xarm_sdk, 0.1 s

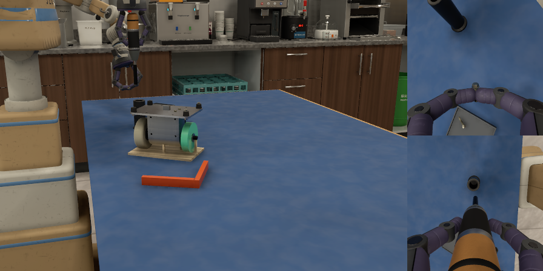R 349 -17 1043, 1 1 -100, -99 12 -1, 29, tips 0 -23 146, 0 23 146. L 348 143 859, 9 -52 -85, -89 34 -30, 0, tips 0 8 130, 0 -6 131. Base. Camera 157 -1473 1139, 27 92 -27, 96 -28 0
right.set_servo_cartesian([348.6, -17.2, 1043.2, -179.4, 0.8, -97.1])
right.set_gripper_position(197)
right.move_thumb(0.0, -22.9, 145.9)
right.move_index(0.0, 22.9, 146.0)
left.set_servo_cartesian([348.1, 143.3, 859.5, -160.4, -25.7, -120.0])
left.set_gripper_position(0)
left.move_thumb(0.0, 7.8, 129.6)
left.move_index(0.0, -5.5, 130.7)
base.move(0.0, 0.0, 0.0)

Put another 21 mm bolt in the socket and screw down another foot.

right.set_servo_cartesian([348.7, -17.3, 1044.3, -179.5, 0.9, -97.1])
right.set_gripper_position(96)
right.move_thumb(0.0, 1.4, 135.9)
right.move_index(0.0, -10.9, 129.1)
left.set_servo_cartesian([350.9, 103.9, 859.0, -154.9, -41.1, -115.4])
left.move_thumb(0.0, 2.9, 126.6)
left.move_index(0.0, 3.8, 124.5)
